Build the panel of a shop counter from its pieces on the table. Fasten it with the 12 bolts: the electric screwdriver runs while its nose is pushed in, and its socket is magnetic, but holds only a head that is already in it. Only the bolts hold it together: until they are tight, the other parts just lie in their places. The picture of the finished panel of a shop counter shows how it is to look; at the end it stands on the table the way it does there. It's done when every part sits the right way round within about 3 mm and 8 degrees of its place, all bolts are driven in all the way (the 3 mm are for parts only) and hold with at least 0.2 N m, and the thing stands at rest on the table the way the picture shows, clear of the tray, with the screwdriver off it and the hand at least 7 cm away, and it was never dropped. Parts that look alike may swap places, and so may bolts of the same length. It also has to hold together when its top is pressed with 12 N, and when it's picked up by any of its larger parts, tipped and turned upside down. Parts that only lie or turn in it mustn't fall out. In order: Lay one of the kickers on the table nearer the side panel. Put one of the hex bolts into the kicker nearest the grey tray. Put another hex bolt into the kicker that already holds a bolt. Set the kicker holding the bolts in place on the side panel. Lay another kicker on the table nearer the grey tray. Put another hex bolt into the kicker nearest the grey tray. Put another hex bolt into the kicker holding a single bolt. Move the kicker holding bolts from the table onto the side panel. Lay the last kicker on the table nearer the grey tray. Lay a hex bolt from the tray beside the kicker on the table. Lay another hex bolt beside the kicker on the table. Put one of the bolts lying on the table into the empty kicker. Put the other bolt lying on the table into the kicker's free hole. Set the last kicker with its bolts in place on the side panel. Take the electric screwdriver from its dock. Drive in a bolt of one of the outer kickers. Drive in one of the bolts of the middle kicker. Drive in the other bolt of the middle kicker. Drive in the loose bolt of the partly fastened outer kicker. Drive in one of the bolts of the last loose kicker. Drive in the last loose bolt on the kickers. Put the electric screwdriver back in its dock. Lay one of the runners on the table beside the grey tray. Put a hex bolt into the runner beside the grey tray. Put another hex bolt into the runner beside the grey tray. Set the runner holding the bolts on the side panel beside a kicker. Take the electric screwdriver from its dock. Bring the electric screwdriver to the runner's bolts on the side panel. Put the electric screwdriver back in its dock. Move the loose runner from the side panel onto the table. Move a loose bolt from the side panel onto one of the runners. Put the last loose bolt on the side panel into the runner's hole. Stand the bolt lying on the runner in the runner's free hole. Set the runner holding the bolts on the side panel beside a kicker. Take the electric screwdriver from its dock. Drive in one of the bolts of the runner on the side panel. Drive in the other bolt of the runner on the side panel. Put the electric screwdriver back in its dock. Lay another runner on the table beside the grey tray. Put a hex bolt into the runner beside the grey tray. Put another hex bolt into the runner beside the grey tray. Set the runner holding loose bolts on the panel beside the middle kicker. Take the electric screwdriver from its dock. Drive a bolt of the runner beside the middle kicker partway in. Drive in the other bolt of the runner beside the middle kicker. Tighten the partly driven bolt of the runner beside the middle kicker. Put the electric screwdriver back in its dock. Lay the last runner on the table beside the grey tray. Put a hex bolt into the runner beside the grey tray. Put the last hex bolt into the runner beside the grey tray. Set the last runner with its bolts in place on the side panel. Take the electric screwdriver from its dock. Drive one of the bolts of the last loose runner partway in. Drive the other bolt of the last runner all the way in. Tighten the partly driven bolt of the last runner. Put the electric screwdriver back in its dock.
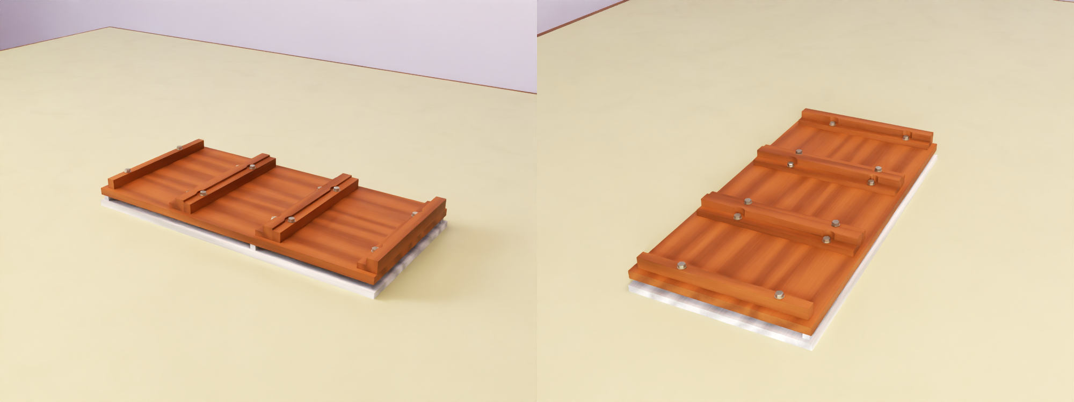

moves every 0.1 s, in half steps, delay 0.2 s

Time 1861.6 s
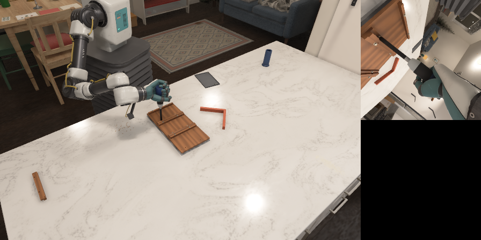C542 R490664471599516493504515599000t536565602i520536572m506535571r491530567l476537555e376666490

hold
R503502501r498511482
R503504501l503500501
hold
R503504501t498507495
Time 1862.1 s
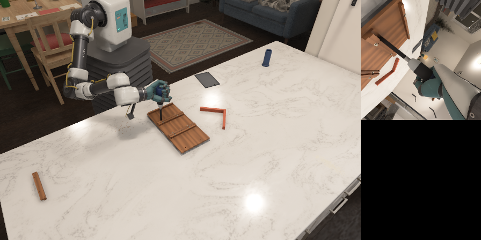C542 R491665471598516493504515599000t536565602i520536571m506535571r491530567l476537555e377667490

R503504501
R503506501
hold
hold
R501504502
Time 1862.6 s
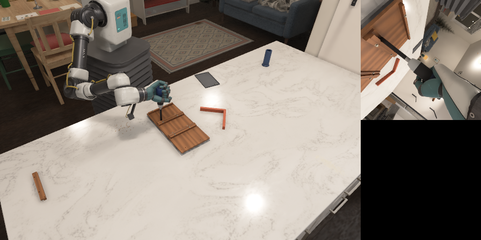C542 R491665471598517493504515599000t536565602i520536571m506535571r491530567l476537554e377667491

hold
hold
Rm499510482
Rr499512482
hold
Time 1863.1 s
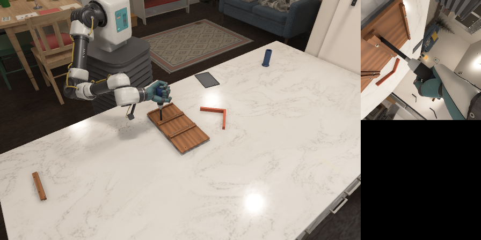C542 R491665471598517493504515599000t536565602i520536571m505535571r491530567l476537554e377667491

hold
Ri502509482
hold
hold
R503504501
